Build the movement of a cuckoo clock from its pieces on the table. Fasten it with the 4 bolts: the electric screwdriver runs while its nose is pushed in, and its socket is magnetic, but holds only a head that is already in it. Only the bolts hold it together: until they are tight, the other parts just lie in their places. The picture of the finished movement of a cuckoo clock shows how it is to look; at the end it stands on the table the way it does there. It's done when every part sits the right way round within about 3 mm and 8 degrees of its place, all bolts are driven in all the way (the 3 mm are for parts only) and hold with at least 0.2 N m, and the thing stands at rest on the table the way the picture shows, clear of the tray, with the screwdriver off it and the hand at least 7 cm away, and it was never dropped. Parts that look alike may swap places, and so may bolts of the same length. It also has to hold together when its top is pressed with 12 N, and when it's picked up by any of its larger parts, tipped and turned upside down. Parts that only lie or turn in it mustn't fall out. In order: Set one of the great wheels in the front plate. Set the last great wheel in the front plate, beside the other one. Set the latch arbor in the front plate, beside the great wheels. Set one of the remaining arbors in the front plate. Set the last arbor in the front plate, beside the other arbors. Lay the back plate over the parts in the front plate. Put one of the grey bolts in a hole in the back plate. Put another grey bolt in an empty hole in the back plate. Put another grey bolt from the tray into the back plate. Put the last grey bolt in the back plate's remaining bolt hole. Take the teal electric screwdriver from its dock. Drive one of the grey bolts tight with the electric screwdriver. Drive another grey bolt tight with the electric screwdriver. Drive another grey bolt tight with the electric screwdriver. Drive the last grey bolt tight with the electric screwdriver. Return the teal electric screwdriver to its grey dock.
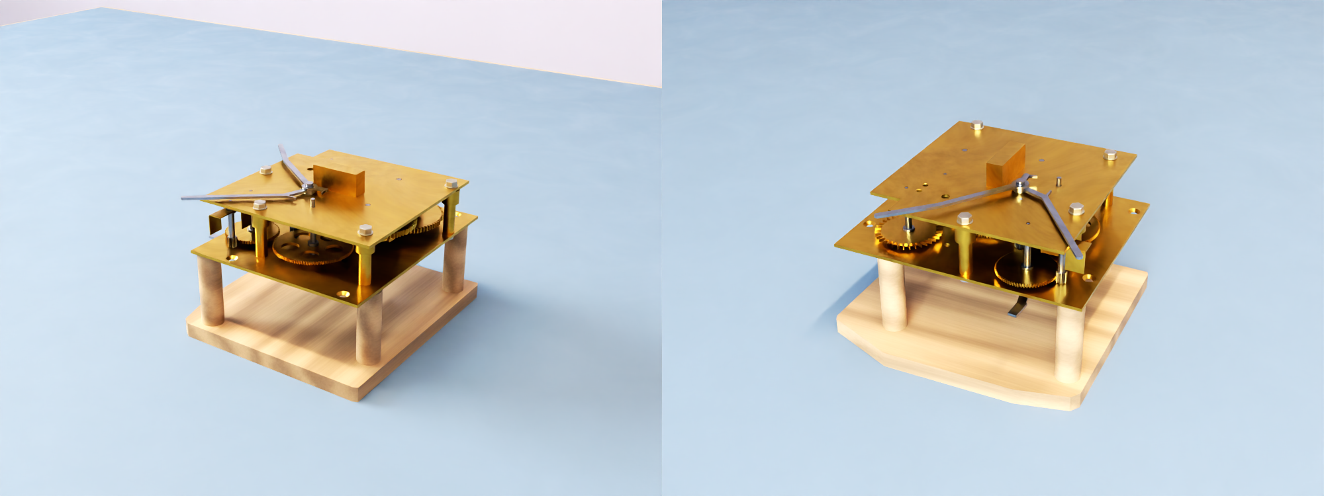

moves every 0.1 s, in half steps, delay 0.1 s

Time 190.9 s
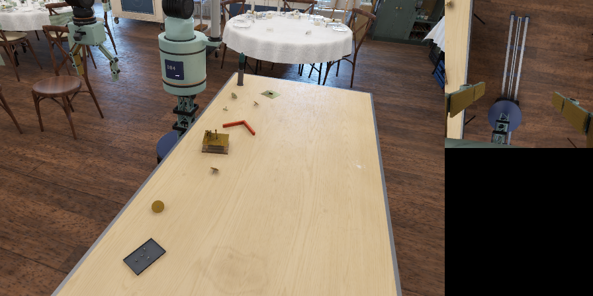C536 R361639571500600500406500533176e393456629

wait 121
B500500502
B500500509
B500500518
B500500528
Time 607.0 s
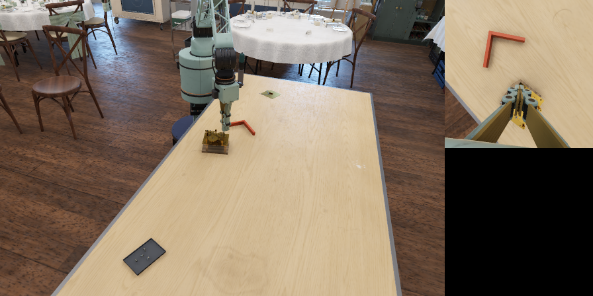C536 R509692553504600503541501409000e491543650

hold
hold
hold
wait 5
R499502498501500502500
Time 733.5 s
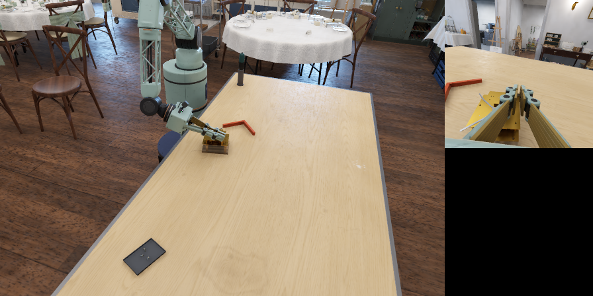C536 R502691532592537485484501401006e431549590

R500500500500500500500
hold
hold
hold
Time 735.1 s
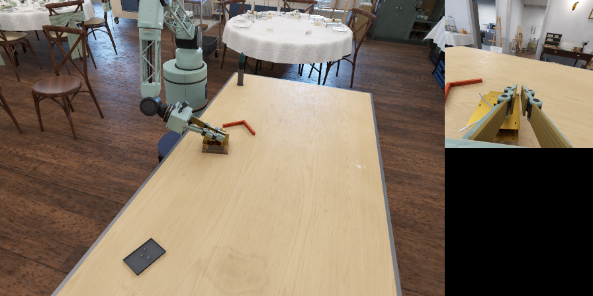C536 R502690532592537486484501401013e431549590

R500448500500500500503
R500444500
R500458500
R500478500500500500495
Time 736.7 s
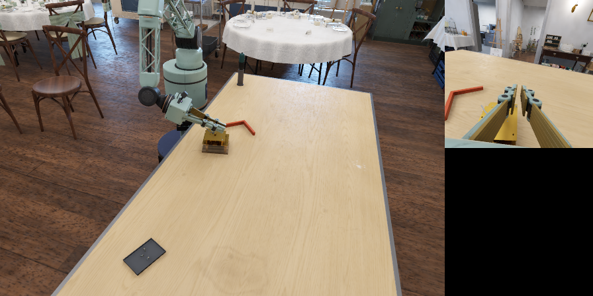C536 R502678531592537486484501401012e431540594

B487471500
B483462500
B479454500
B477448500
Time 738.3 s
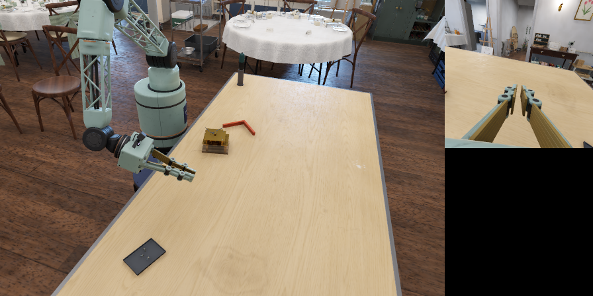C536 R472679449592537486485501401012e401541512

hold
hold
hold
hold
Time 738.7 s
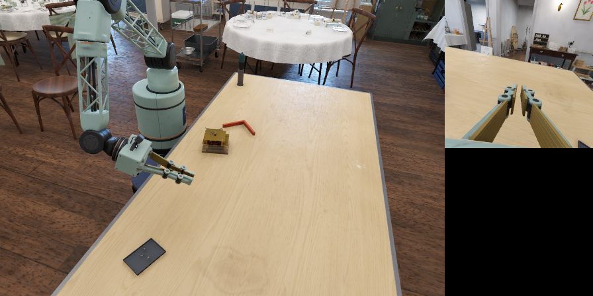C536 R472679448592537486484501401012e401540511

hold
hold
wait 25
R502500499
R499506483502500506500
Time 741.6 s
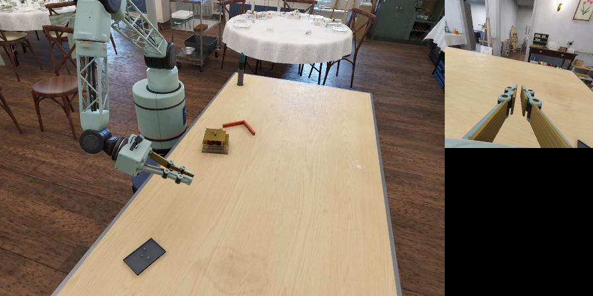C536 R472679447592537486484501401012e402540511

R494514461503500513500
R488524439508502525500
R486530421511504538500
R485530413513506549500
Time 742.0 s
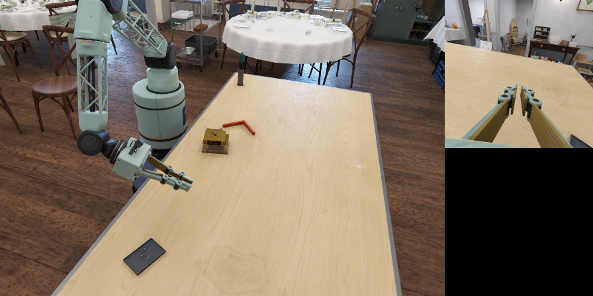C536 R470683438586549488484504401012e406540510

R485530413512508555500
R485528419512508555500
R485528426510508552500
R486526431507510552500
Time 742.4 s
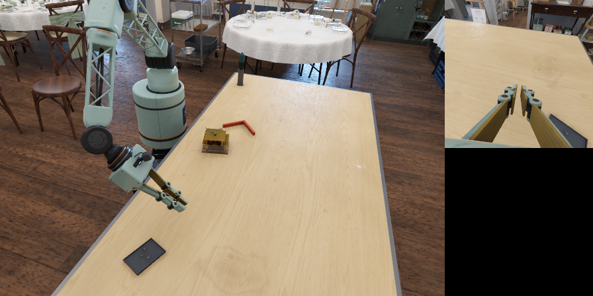C536 R466690420563577494480508402012e417541509

R488522432505510550500
R489524428505510550500
R488528424504508549500
R489528421504508549500
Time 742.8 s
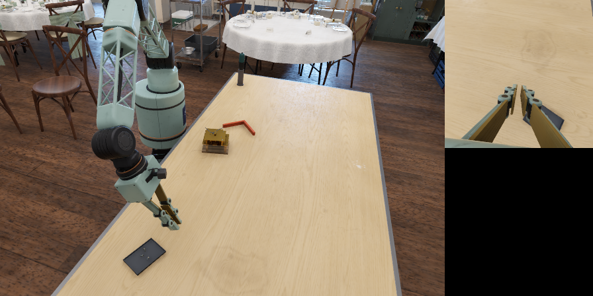C536 R462695404533594498473507404012e431550503

R485530419503508547500
R485528429501506538500
R488524442497504528500
R490514464497504518500
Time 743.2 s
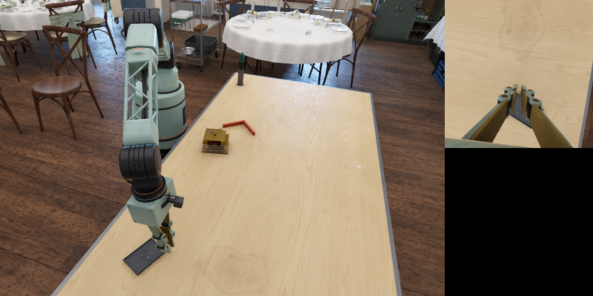C536 R459700388506600502467503406012e441570494

R498508486
hold
R498500501
hold
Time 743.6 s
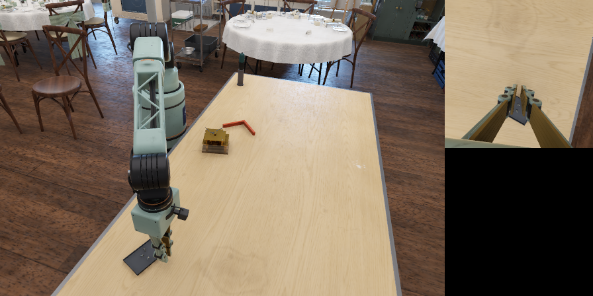C536 R458701385500600501466501406012e443572493

hold
hold
hold
hold
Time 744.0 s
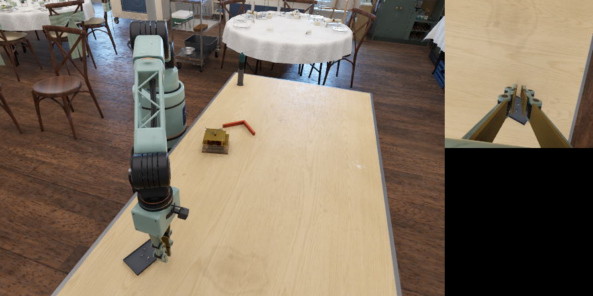C536 R458702385500600500466500406012e443572493

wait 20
R500494500500498500500
R496480501500494500500
R487476506500486500500
R478488511500476500500
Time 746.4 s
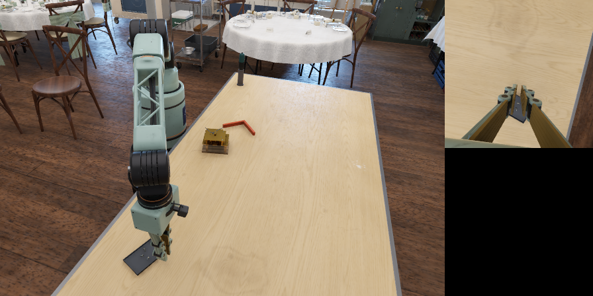C536 R457698386500600500471500404012e442569494

R473504515500464500500
R473510515500456500500
R473510515500452500500
R472514516500448500500
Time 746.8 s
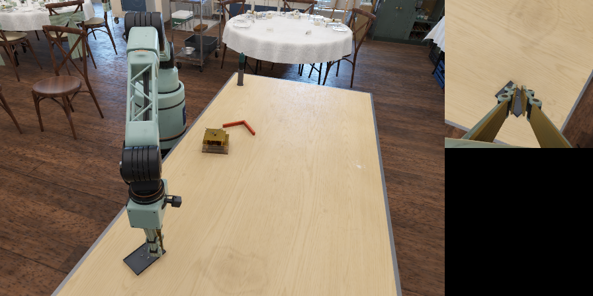C536 R451700389500600500503500400012e439565496

R470516514500450500500
R472514513500454500500
R476516512501462502500
R481518511501472502500
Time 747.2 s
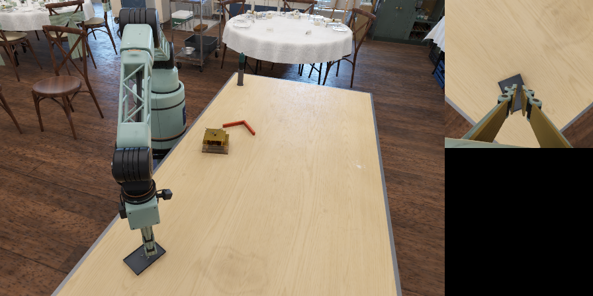C536 R445703392500600500537500407012e435563496

R486520509500484500500
R493510504500494500500
hold
hold
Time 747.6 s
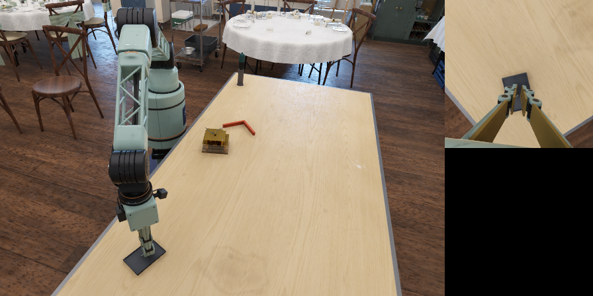C536 R444706393500600500544500410012e434563496

hold
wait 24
R497500500
R489502496500506500500
R477506491500518500500
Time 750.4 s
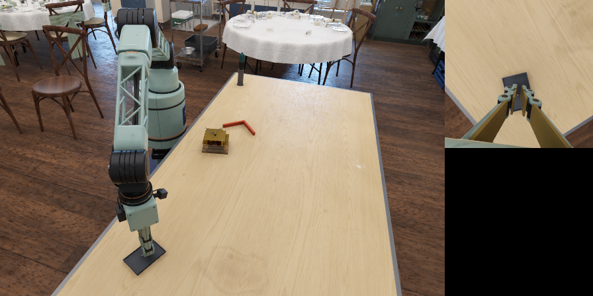C536 R443706393500600500542500409012e434564496

R467510486500526500500
R467510486500524500500
R481506493500512500500
hold
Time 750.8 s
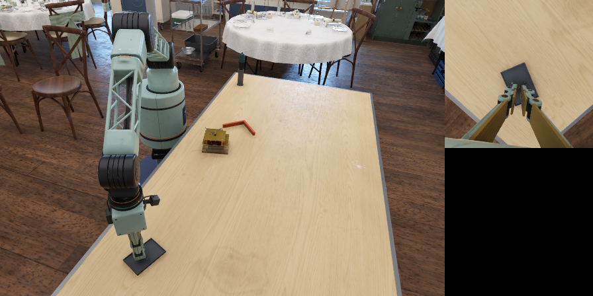C536 R436708390501600501528501404012e430567494

hold
hold
hold
hold
R500504500500502500500
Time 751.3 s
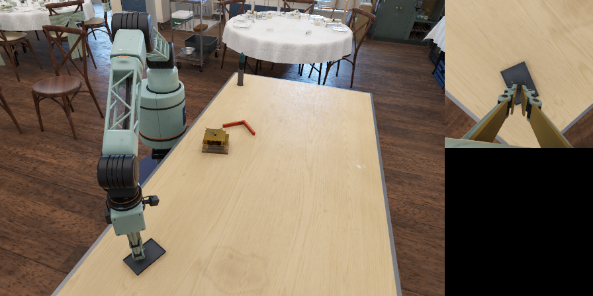C536 R436707390500600501528500404012e430567494

R500508500
R500510500
R500510500
R500510500
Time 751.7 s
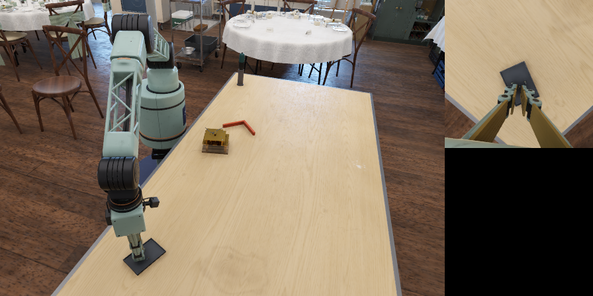C536 R436709390500600501527501404012e430568494

R500508500
R500500500
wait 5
R500500500500500500488
hold
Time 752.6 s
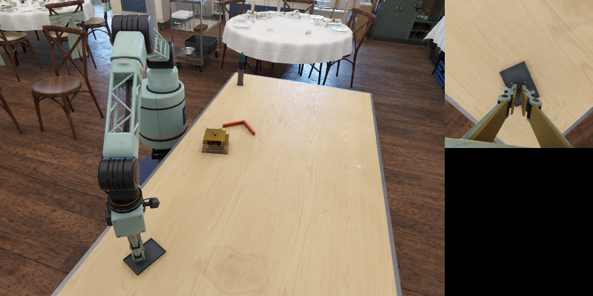C536 R436709390500600501527500404012e430568494

hold
hold
hold
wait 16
R499498498500498500500
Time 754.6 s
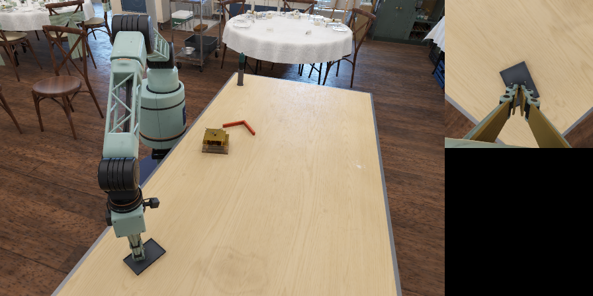C536 R436709390500600501527500404006e430568494

R499488498500490500500
R497480497500482500500
R494482492500468500500
R491492489501456502500
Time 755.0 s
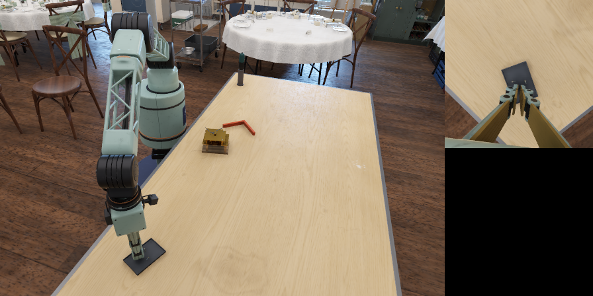C536 R436706389500600500541500409006e430567494

R490498488501448502500
R490500488500446500500
R490502488499450498500
R492508491499456498500
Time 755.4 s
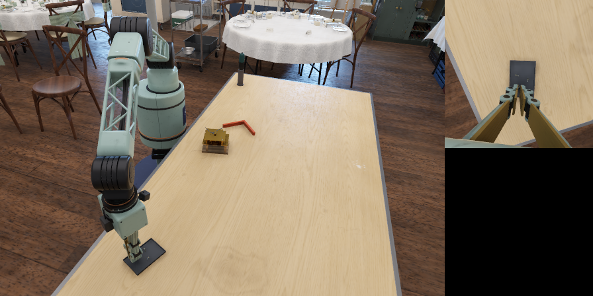C536 R434706387500600501573501432006e429570493

R495516494498470501500
R497520497498484501500
R502514499
hold
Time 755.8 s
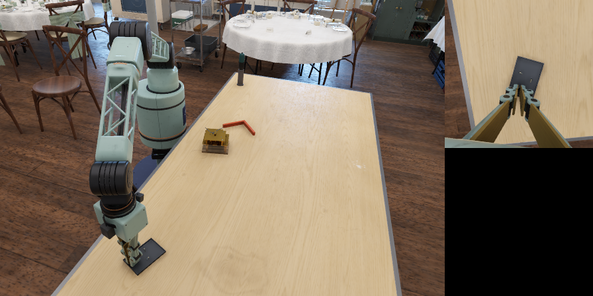C536 R433709386499600501583501444006e428572492

hold
R500502500
hold
R500502500500498500515
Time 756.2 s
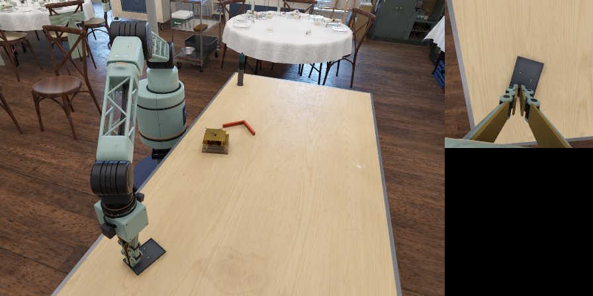C536 R433709386499600501583501444006e428572492

R500502500500498500505
hold
hold
hold
